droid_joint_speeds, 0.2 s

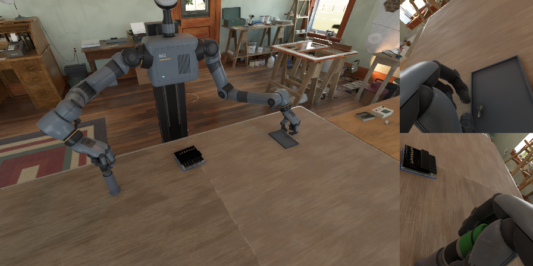R joints 16 64 0 90 95 -84 -54, 541 -432 173, 0 0 -100, 48 88 0, 36, tips 17 13 124, 25 66 125, 6 65 125, -13 40 67. L joints 7 18 24 91 12 -67 2, 531 531 26, 1 0 -100, -92 -39 0, 5, tips 17 -31 108, 25 -61 109, 6 -44 75, -13 -40 66. Torso joints 645. Base. Camera 1181 -288 722, -74 30 -60, 38 92 -2

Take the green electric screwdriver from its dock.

[0.00, 0.00, 0.00, 0.00, 0.00, 0.00, 0.00, 0.68, 0.000, 0.000, 0.000, -0.002, -0.021, 0.000, 0.000, -0.015, 0.000, 0.000, 0.000, 0.000, 0.00, 0.00, 0.00, 0.00, 0.00, 0.00, 0.00, 0.95, 0.000, 0.000, 0.000, 0.000, 0.000, 0.000, 0.000, 0.000, 0.000, 0.000, 0.000, 0.000, 0.000, 0.000, 0.000, 0.00]
